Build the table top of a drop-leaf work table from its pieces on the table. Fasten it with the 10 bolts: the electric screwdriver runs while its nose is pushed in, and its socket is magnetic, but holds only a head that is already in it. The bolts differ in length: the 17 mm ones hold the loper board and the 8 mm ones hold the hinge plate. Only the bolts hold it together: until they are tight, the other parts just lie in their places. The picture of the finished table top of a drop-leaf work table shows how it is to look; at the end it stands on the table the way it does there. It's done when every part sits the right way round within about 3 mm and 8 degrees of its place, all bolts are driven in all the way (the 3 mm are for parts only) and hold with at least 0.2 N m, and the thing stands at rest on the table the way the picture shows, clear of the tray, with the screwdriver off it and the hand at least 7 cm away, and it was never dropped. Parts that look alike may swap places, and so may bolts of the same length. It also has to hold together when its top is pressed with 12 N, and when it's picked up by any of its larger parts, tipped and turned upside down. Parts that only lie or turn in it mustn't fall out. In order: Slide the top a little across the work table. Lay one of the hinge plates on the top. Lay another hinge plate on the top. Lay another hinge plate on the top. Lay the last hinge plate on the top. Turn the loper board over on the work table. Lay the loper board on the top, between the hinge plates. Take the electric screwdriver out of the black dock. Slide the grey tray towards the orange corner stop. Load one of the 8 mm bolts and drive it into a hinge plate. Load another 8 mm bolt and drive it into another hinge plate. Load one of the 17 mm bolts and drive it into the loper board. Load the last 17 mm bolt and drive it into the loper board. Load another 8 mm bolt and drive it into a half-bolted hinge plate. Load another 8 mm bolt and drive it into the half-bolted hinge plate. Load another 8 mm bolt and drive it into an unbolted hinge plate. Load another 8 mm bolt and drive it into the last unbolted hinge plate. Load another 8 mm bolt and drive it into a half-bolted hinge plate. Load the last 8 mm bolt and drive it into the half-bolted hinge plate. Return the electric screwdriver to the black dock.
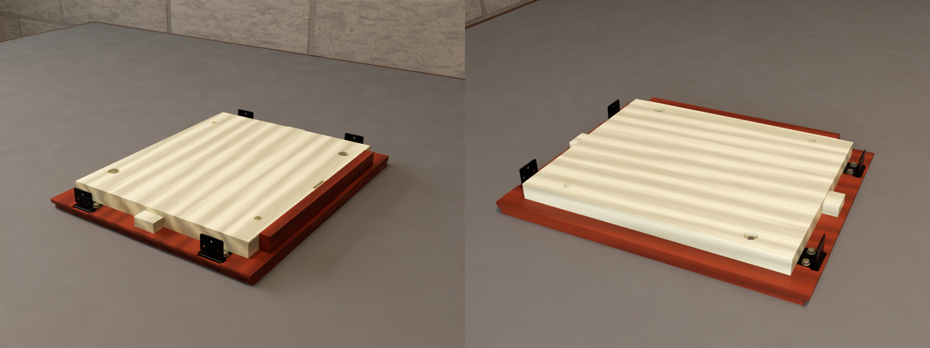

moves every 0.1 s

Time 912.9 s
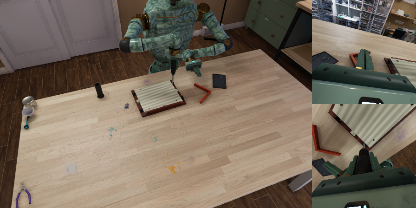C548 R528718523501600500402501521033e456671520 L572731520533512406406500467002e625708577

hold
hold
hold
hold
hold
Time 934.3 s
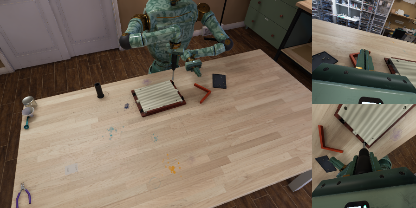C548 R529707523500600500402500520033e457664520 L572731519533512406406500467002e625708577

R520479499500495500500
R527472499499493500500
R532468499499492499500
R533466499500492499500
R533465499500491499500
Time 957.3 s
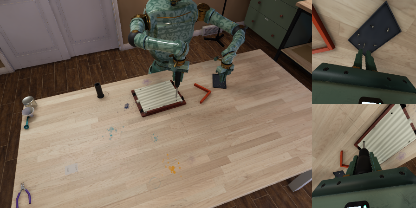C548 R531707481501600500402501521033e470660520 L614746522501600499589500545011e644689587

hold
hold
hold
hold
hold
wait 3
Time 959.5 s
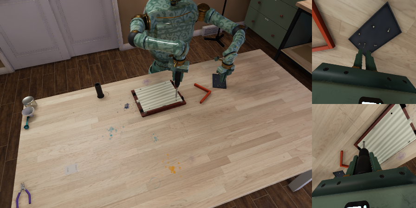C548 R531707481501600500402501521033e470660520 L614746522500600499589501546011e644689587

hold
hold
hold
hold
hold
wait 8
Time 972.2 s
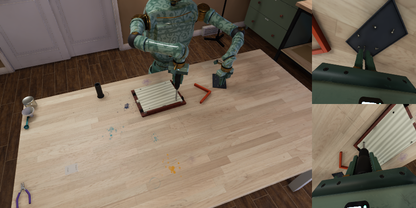C548 R531711481501600500402501521033e469662520 L614753522500600499589501546008e644692587

R499501501 L499510501
L500506501
R500499501 L500504501
R501499500 L500502501500499500503
R500499501 L499501500500499500503
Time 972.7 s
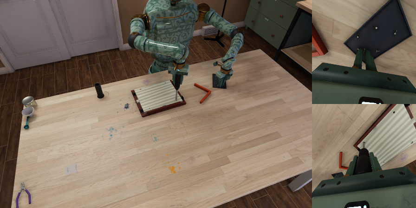C548 R531712480501600500402501521033e470663520 L614757522500600499589501546011e643694587

L499500500499500500496
R499498502 L499499502
L499498503500500500500
R500498501 L499499503
R500499500 L499499503
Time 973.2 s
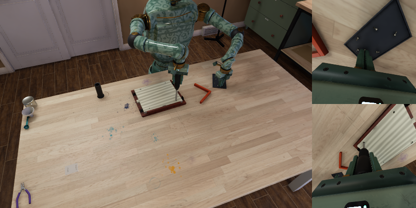C548 R531712481501600500402501521033e469663520 L614757523500600499589501546004e643694588

R500500500 L499500502
R500500501 L500501500
hold
R499499501 L500500500
hold
hold
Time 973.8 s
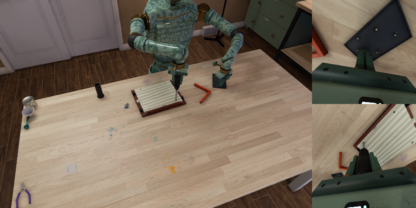C548 R531712481501600500402501521033e469663519 L614757523500600499589501546004e643695588

L500500500500500500495
hold
L500499501
hold
hold
R500498501
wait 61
R500499501 L500498501
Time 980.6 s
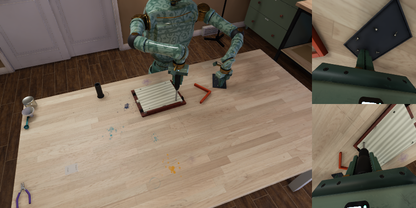C548 R531712481501600500402501521033e469663519 L614757523500600499589501546002e643695588

R500501500 L500494501
R500502500 L499490501500502499500
R500502501 L498486501500506497500
L495486501499513494500
R499500501 L492489501499521490500
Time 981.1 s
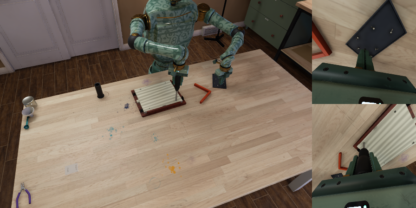C548 R531714481501600500402501521033e469664519 L613752523504600498593497537002e643692587

L491492502499527487500
R500499500 L491493501500529486500
L491494501500531485500
L490495500501530485500
L490494500501530485500e492503493
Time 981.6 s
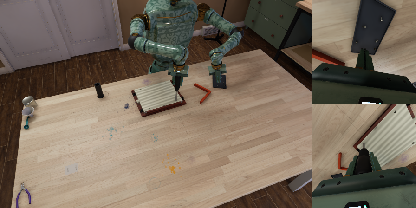C548 R531714480501600501402500521033e469664519 L608749523526596490595472485002e640690583

R500499502 L489493500501530484500
L489493501501529484500
R499499502 L489494500502529483500
L489494499502529483500
R499499501 L488493499502529483500
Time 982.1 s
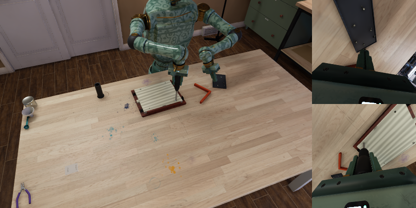C548 R531714481501600500402501521033e469664519 L603745522544586472561449439002e636691579

L487492500502527482500
R500499500 L487492500502526482500
L487493499502526481500
L487493499502527480500
R500500501 L486493499502526479500
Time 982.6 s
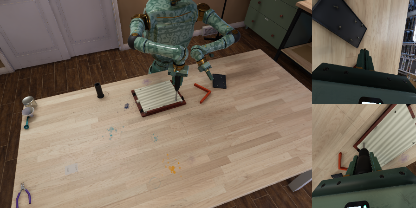C548 R531714480501600500402501521033e469664519 L595741521552570451504441420002e632691576

L485492500501525479500
L484492499501524478500
L484492499500523477500
L484491499499523476500
L482491500499523475500
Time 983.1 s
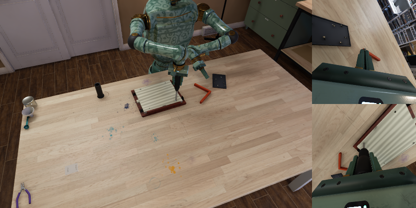C548 R531714481501600500402501521033e469664519 L586737520550549428446453431002e628690572

L482491500498520474500
L481491499496519473500
L481491499495518473500
L481490500495517473500
L483491501495513477500e484494491
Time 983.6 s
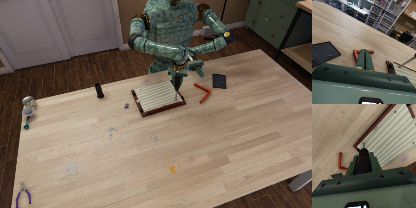C548 R531714481501600500402501521033e469664519 L576732520538521410410487459002e620688567

L487494501496509484500
L493497501497505491500e496503499
hold
hold
hold
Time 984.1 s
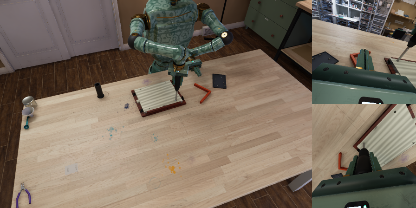C548 R531714481501600500402501521033e469664519 L572731520533511406406500467002e617688566

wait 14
R500501501
R500502501
hold
R500502500
R500503500
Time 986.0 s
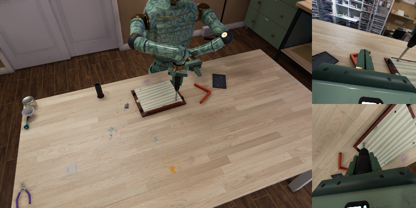C548 R531715481501600500402501521033e469664519 L572731520533511406406500467002e617688566

R500503501
hold
hold
R499503501
hold
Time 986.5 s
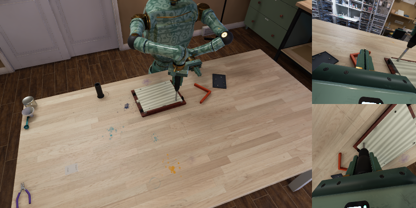C548 R531715481501600500402501521033e469665519 L572731520533511406406500467002e617688566

R499503500
R500503500
hold
hold
hold
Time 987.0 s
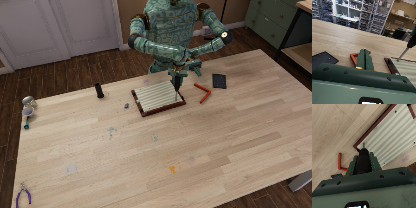C548 R531715481501600500402501521033e469665519 L572731520533511406406500467002e617688566

hold
Re500497500
hold
R500503501 L500499500
hold
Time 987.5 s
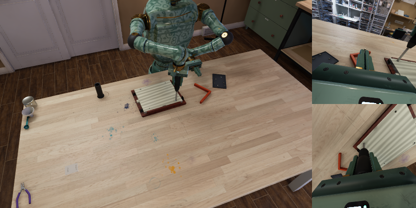C548 R531715481501600500402501521033e469664519 L572731520533511406406500467002e617688566

hold
hold
hold
R500503501
R500504501
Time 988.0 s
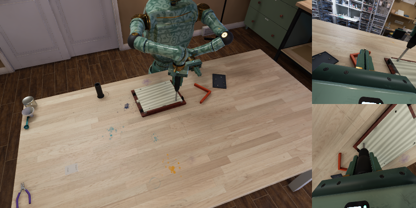C548 R531715481501600500402501521033e469664519 L572731520533511406406500467002e617688566

hold
hold
hold
hold
hold
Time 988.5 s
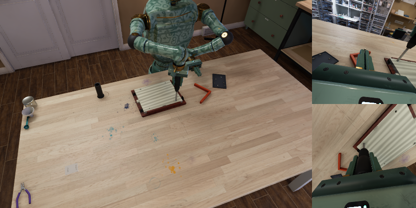C548 R531716481501600500402501521033e469664519 L572731520533511406406500467002e617688566

hold
R500504500
hold
R500503501
hold
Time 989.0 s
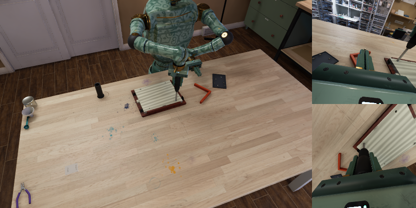C548 R531716481501600500402501521033e469664519 L572731520533511406406500467002e617688566

hold
hold
R500504500
hold
hold
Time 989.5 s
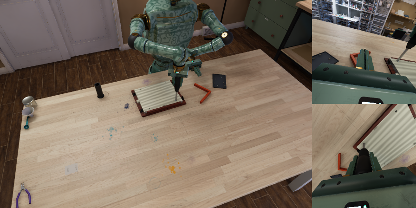C548 R531716481501600500402501521033e469664519 L572731520533511406406500467002e617688566

hold
hold
hold
hold
R500503501
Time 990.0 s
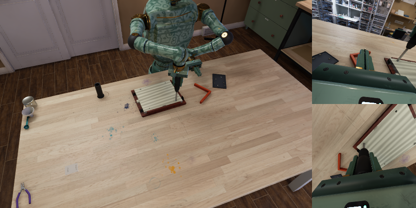C548 R531716481501600500402501521033e469664519 L572731520533511406406500467002e617688566

hold
hold
hold
hold
R499503501
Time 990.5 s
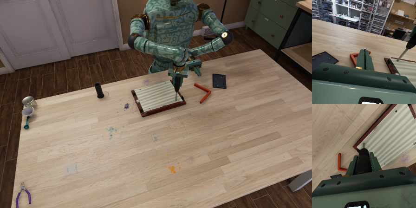C548 R531716481501600500402501521033e469664519 L572731520533511406406500467002e617688566

hold
hold
R500503500
hold
R500503501
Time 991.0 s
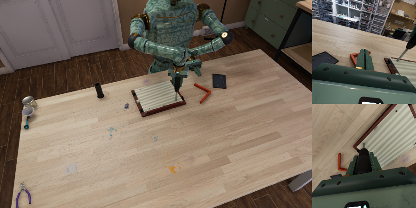C548 R531716481501600500402501521033e469664519 L572731520533511406406500467002e617688566

R500503501
hold
hold
hold
hold
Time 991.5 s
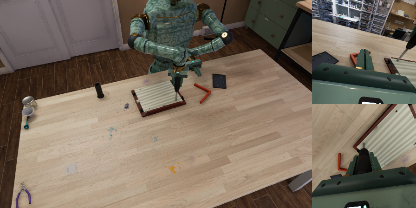C548 R531717481501600500402501521033e469664519 L572731520533511406406500467002e617688566

R500504501
hold
R500503501
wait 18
R500501501
R500497501
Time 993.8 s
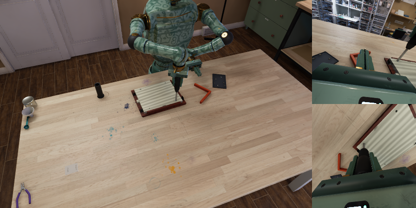C548 R531716481501600500402501521033e469664519 L572731520533511406406500467002e617688566

R500491501
R500486501
R499476501
R499475501
R500481501
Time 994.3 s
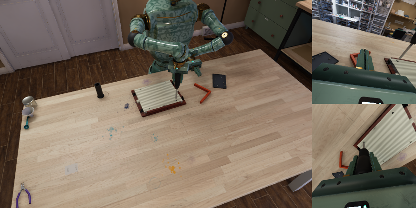C548 R531708481501600500402501521033e469660520 L572731520533511406406500467002e617688566

R500489501
R500494501
hold
hold
R500499500
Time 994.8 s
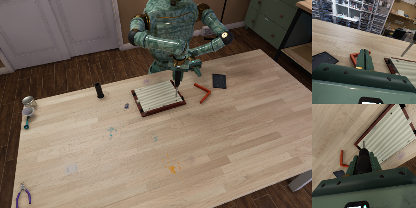C548 R531706481501600500402501521033e470658521 L572731520533511406406500467002e617688566

hold
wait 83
R500498501
R502496504
R506492507
R513485513500501500500
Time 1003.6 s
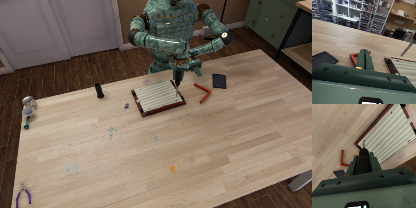C548 R532705482501600500402501521033e470657521 L572731520533511406406500467002e617688566

R520479519500502500500
R524475524500502500500
R526472526500502500500
R527471526500502500500
R527471527500502500500
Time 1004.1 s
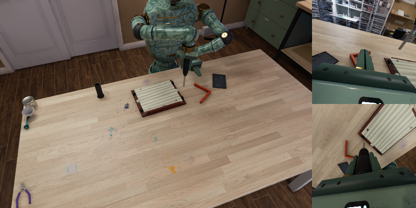C548 R545692493501600500403501525033e479650523 L572731520533511406406500467002e617688566

R527472526500502500500
R527473526500502500500
R528477527500502500500
R528483528500502500500
R530491529500502500500
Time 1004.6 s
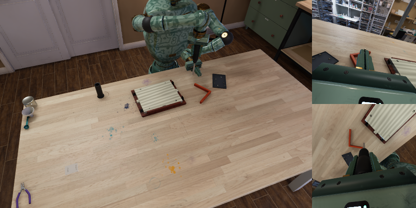C548 R560680507500600500404500528033e492642529 L573731520533511406406500467002e617688566

R531497530500502500500
R528503527500502500500
R523506523
R514507515
R506505507
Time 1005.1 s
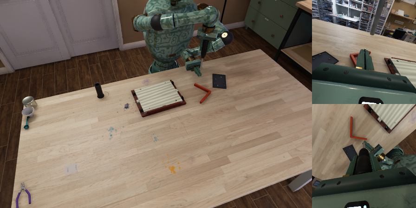C548 R573682520500600500405500531033e503643534 L573731520533511406406500467002e617688566

R501502503
hold
R500499501
hold
hold
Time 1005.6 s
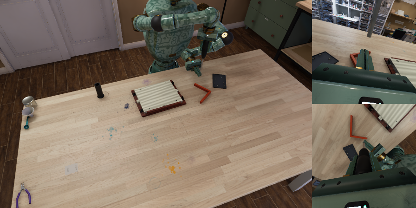C548 R574683521500600501405500531033e504644533 L573731520533511406406500467002e617688566

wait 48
R499499501
R499502501
R500506501
R500511501
R500514501
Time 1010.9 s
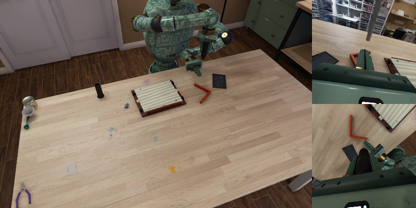C548 R573686521500600500405500531033e503646532 L573731520533511406406500467002e617688566

R500513501
R500509501
R500505501
R500502501
R500501501
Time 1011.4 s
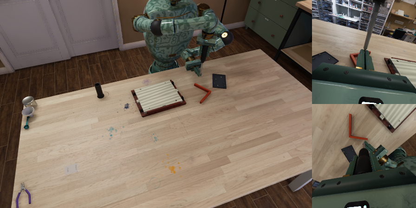C548 R574691521500600501405500531033e503649531 L573731520533511406406500467002e617688566

hold
R500500500
hold
hold
R500498502
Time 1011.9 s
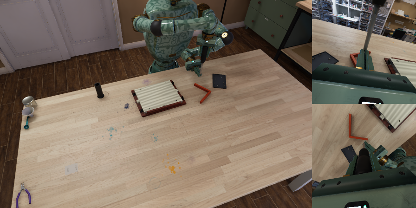C548 R574692520500600501405500531033e503649531 L573731520533511406406500467002e617688566

R499498502499496500500
R498499501500493499500
R499499500500503499500
R500499500500513500500
R501499501500508501500
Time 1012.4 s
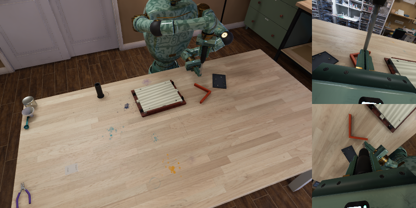C548 R573692521500600500406500535033e502650530 L572731520533512406406500467002e617688566

R501499501500497500500
R500498501500494500500
hold
hold
R499498501
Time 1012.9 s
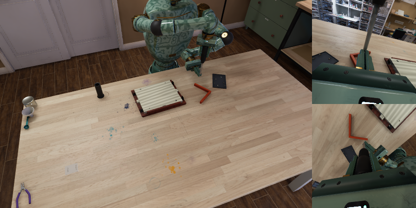C548 R574692521500600500405500531033e503649531 L573731520533511406406500467002e617688566

hold
hold
R500498501
hold
hold
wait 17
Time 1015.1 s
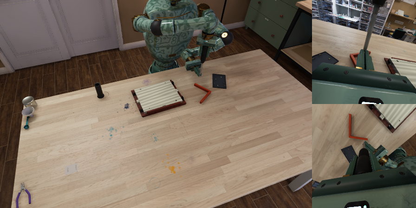C548 R574692521500600501405500531033e503649531 L573731520533511406406500467002e617688566

L499499501500500500515
L499499501500500500509
hold
L500500500
hold
